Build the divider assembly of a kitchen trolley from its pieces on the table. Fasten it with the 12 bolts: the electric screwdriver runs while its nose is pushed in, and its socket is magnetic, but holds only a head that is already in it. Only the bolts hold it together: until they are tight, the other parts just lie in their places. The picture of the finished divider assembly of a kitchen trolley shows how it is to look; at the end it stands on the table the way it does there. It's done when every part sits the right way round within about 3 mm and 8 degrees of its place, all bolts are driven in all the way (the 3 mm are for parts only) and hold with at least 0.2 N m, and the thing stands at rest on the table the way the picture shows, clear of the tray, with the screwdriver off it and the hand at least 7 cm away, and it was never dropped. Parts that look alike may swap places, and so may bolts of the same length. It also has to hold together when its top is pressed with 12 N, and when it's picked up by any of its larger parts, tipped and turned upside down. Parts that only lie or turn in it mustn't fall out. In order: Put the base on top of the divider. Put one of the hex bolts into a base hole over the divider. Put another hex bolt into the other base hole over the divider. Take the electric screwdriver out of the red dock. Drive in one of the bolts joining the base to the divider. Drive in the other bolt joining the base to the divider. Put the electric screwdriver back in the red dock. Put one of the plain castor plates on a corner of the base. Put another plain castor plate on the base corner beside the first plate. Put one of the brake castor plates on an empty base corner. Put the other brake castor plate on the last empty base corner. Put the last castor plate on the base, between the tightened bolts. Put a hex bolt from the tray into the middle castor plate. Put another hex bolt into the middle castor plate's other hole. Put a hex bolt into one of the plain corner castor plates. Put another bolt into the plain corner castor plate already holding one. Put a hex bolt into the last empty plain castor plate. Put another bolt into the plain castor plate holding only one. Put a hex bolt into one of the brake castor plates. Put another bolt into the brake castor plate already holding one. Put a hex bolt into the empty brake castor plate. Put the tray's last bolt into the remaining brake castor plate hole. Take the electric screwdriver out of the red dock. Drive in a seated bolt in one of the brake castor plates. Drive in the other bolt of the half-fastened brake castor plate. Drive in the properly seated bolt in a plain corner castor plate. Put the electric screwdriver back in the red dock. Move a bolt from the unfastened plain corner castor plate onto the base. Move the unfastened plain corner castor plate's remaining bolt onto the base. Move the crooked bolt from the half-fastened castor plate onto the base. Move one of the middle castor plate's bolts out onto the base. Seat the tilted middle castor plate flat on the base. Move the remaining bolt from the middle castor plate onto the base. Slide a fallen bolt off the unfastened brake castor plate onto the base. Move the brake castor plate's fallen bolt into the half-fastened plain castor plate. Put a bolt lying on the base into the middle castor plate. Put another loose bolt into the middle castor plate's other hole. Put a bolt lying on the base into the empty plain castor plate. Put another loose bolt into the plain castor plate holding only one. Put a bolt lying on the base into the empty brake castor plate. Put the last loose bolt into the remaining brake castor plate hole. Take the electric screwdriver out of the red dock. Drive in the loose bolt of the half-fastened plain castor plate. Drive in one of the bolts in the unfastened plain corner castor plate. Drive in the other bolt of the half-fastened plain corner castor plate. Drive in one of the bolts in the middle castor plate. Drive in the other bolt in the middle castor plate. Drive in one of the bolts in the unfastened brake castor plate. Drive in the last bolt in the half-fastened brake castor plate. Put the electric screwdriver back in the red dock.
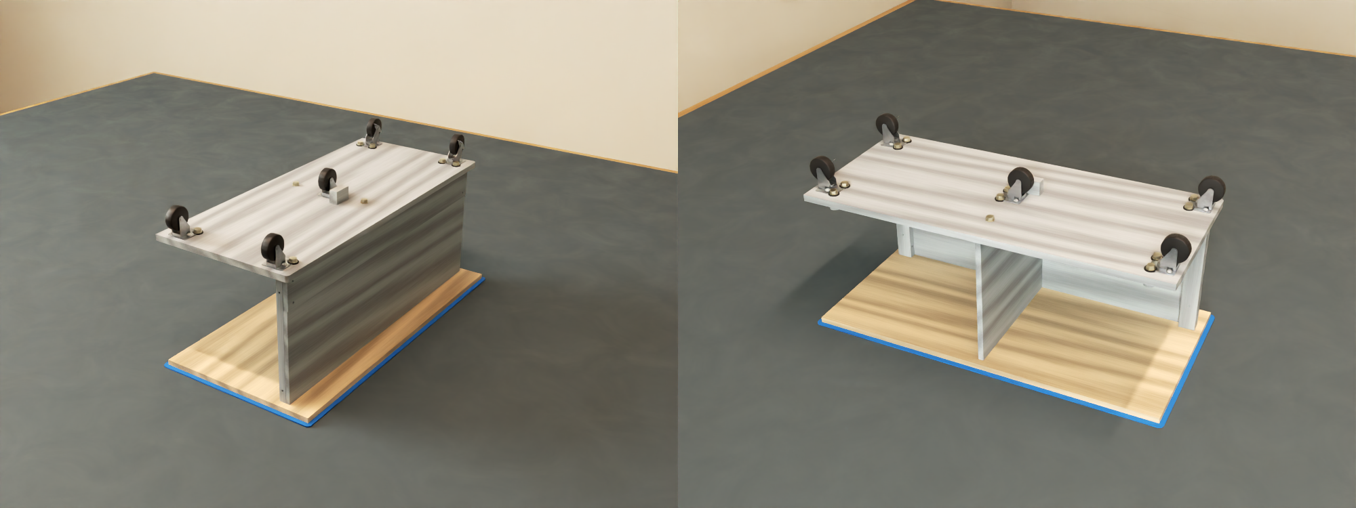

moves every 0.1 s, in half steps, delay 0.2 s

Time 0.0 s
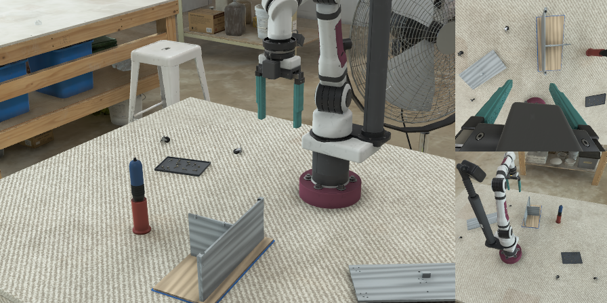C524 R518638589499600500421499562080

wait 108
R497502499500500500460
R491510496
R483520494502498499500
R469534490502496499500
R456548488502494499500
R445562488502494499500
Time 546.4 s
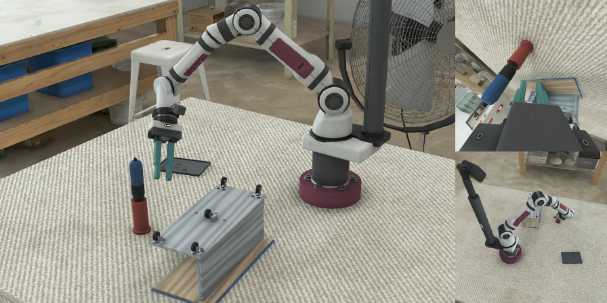C524 R447693638494573432591533527020

R483528602478552490500
R486530603479552491500
R487530605479554491500
R488530606479554491500
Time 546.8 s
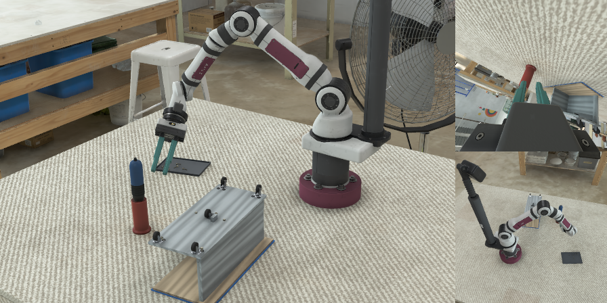C524 R443699660473563427596525486020

R490532607477554492500
R491534609478554494500
R494534610478554494500
R499534611478556494500
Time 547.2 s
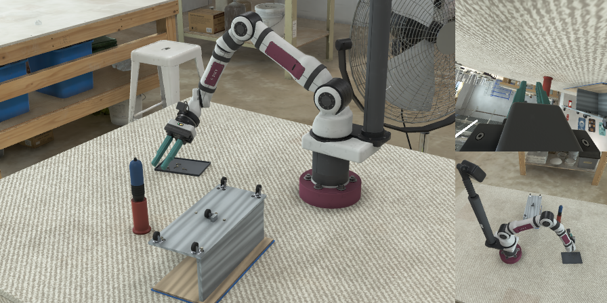C524 R440705682449553432584513447020

R503534605481554495500
R506532594484548496500
R505524573486538496500
R503516549492526498500
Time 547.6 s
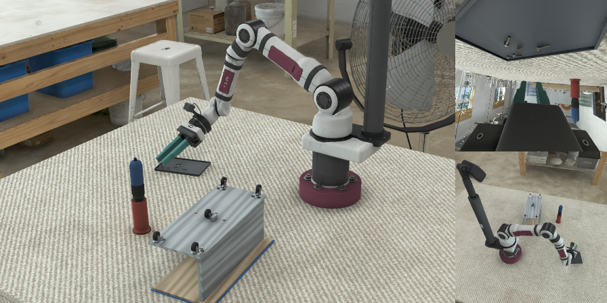C524 R439712705427545449557498418020

R502510527496514498500
R502504511499506498500
hold
hold
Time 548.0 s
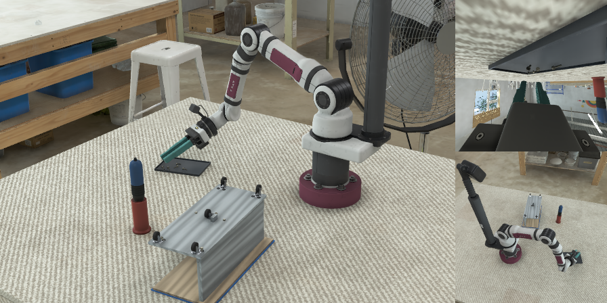C524 R440716717419544461539491409020

hold
hold
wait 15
R498502501500504500500
R497506499500508500494
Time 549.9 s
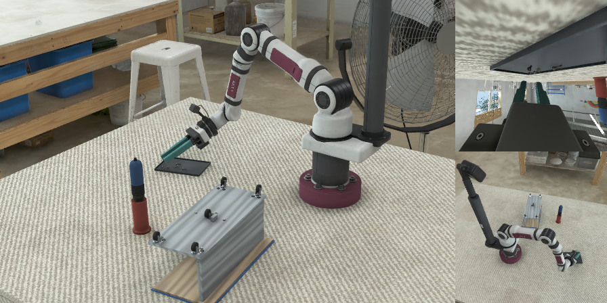C524 R440716717419544461539491408020

R497510499500514500500
R496512500500518500500
R494514501500516500500
R493516500500512500500
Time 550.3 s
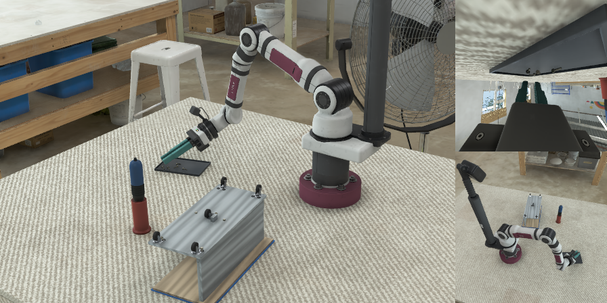C524 R440717717416544467532491406014

R495516499
R496512500
R498508501500500500503
hold
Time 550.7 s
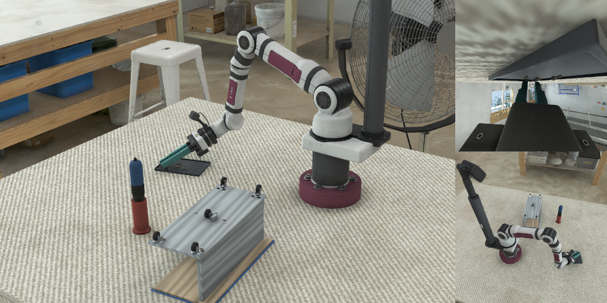C524 R438721717414544473525491404014

hold
R500502500500500500494
hold
hold
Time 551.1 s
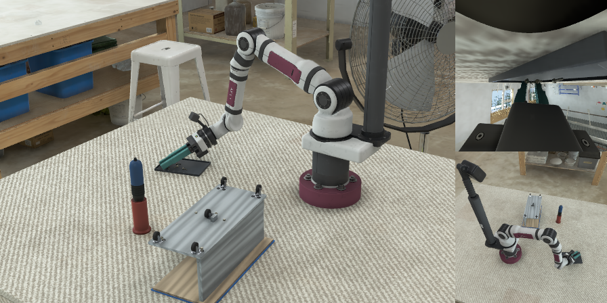C524 R438721717414543473525491404017

R501502502502500499496
hold
R500502500500500500497
hold
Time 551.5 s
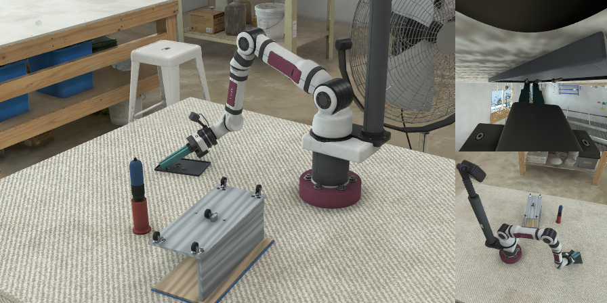C524 R438721717414543473525491404005

hold
hold
hold
R500502500500500500504
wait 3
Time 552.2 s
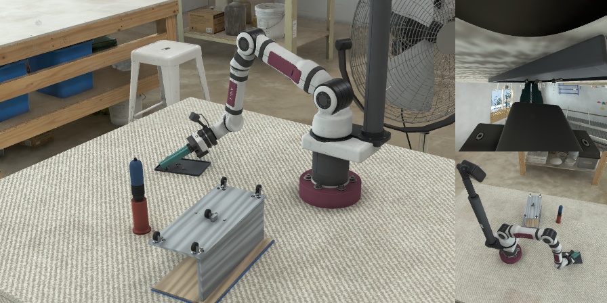C524 R438721717414543473525491404002

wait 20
R500502500501500497514
R500502500501500497509
hold
hold
R500500500
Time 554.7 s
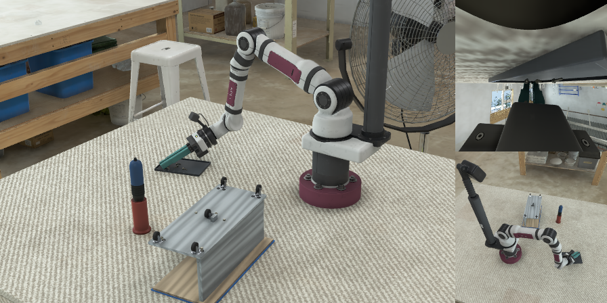C524 R438721717414544473525491404011

R500498500500500500500
R500494500
R499488498501500497500
R501486497503498494509
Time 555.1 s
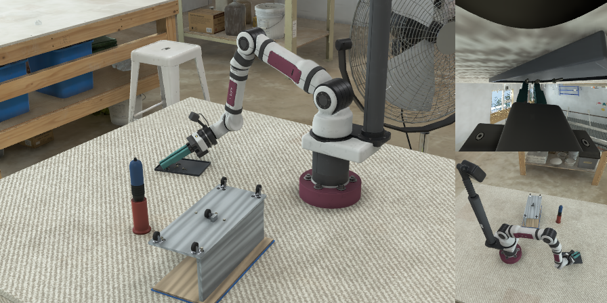C524 R438721717414544474525491404011

R501488495507496484500
R504488495513496474500
R508490498516498468500
R510494501519500468500
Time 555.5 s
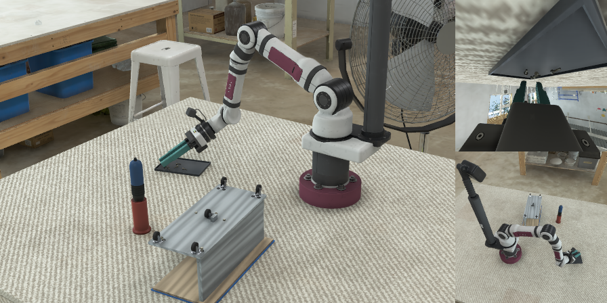C524 R438718716418552474526493404021

R508496502516500475500
R505496501510500485500
R502496503
hold
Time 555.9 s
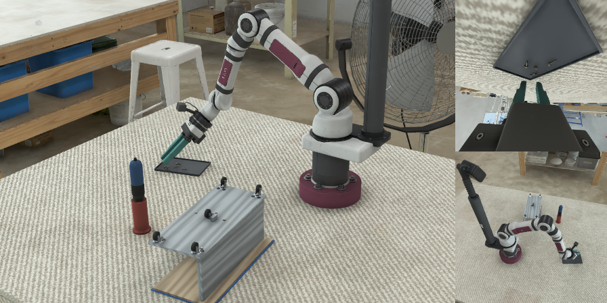C524 R440717717430569481525499403021

R500500500
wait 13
R502498499
R504494500502502499530
R506490503
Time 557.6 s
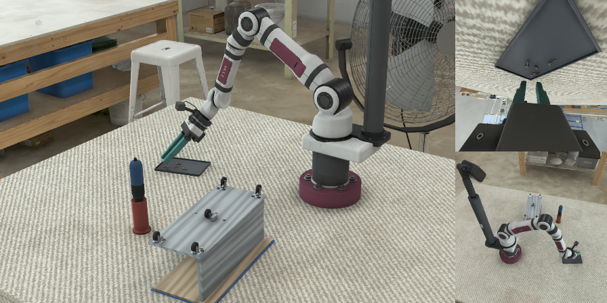C524 R441717717431570482525500403021

R508488502500500500500
R510490501
R508492502
R504494502
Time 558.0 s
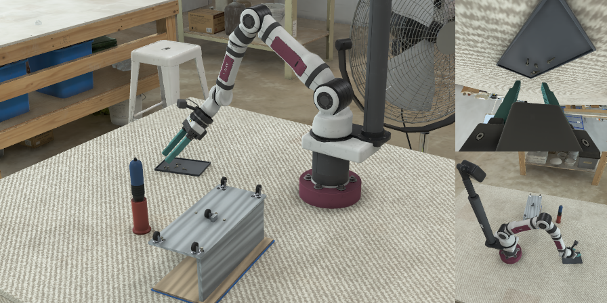C524 R442715717431571483525500403050

hold
hold
hold
hold
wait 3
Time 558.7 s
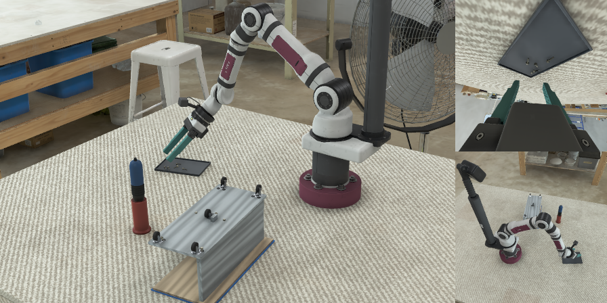C524 R443714717431571483525500403051

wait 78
R502500499499498498494
R502500499501496497500
R502500499501492497500
R502500496500486493494
R506502494502478487500
R508504493504474484494
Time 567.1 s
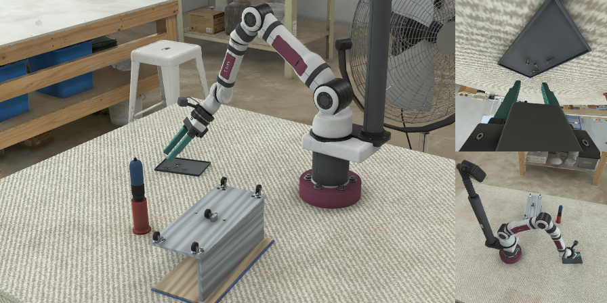C524 R443714717433572481528500404045

R513506495507472480500
R517506497511472475494
R519508501515472473500
R520510502518472471494
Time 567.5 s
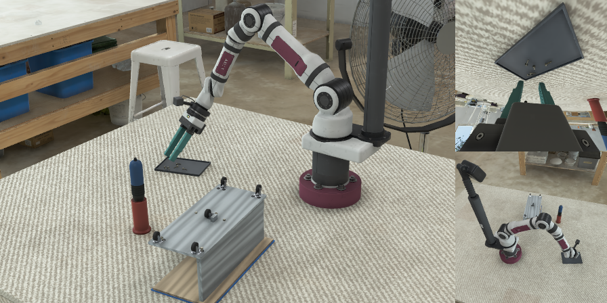C524 R445715716446579472544499410032

R521510504520474470500
R519510510520478475500
R515508510519484480500
R509506508514490485500
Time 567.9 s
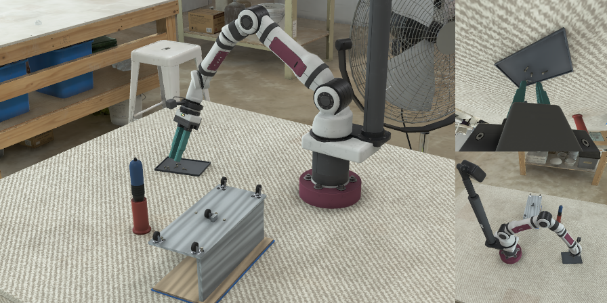C524 R449716717468591475561499421020

R506504506508494491500
R503502501
R502500499502500499500
hold
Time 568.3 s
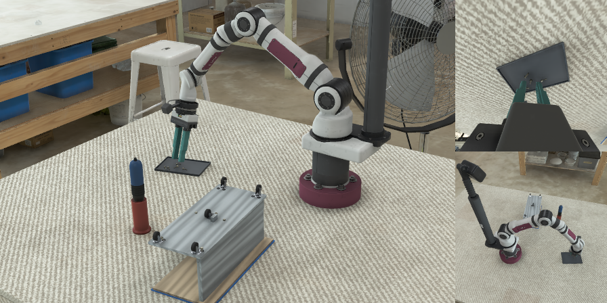C524 R452718719481596482567500426020

hold
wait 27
R499504498500504500500
R496506498500508500494
R495510496500510500500
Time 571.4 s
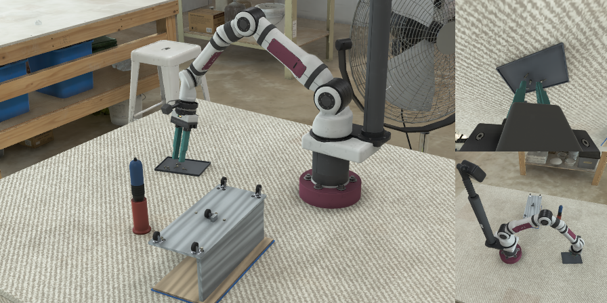C524 R452718719481597483567500426020

R494514497500512500495
R494516497500510500500
R494514497500508500500
R496512498
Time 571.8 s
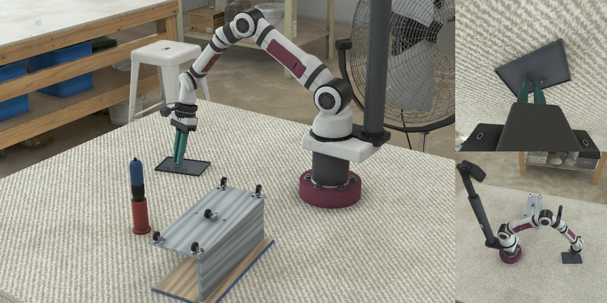C524 R451720718480597484562500422010

R497510499
R497506499
hold
R500502500
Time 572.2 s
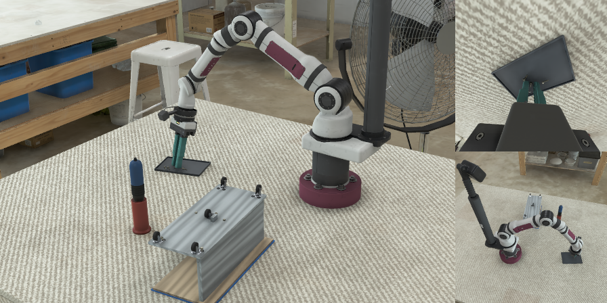C524 R450722717480597485559500419010

R500502500500500500497
hold
hold
R500502500500500500497
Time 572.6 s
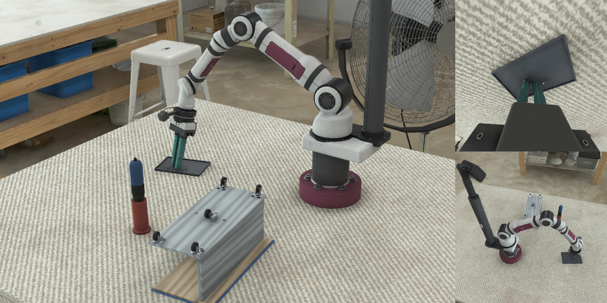C524 R450723717480597485559500419007

hold
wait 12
R500498500
R500496500
R500492500
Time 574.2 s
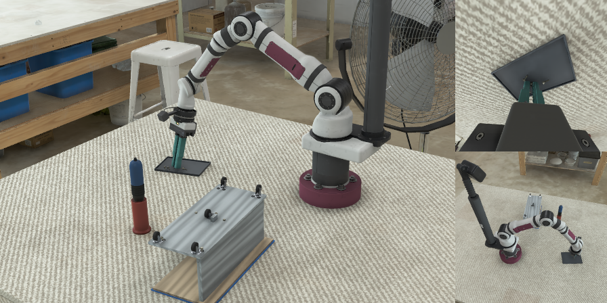C524 R450723717480597485559500419006

R503488501500498500500
R512486500500492500500
R521488500500484500500
R530494499500478500500
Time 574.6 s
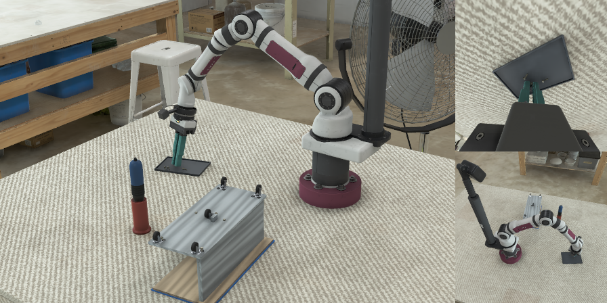C524 R450721717480597485560500420006

R534500499500476500500
R527506498499480498500
R516510500499486498500
R507512500
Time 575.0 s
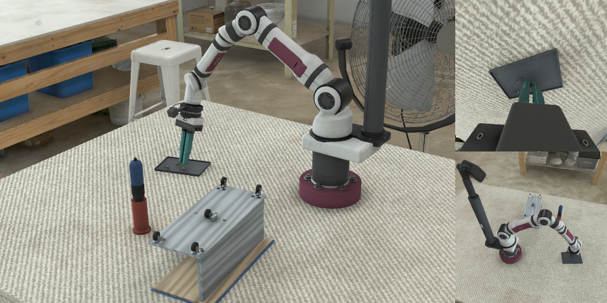C524 R456720717482597482572500430006

R504512500
R502510499
R500506500
hold
